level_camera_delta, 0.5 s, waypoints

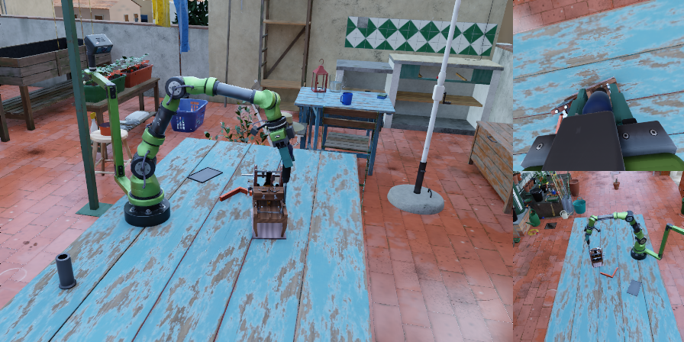R 132 532 1310, 36 93 -7, -20 0 -98, 39. Camera 811, 2 40 92, 100 -4 0

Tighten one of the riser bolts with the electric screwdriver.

R500506500500499500462
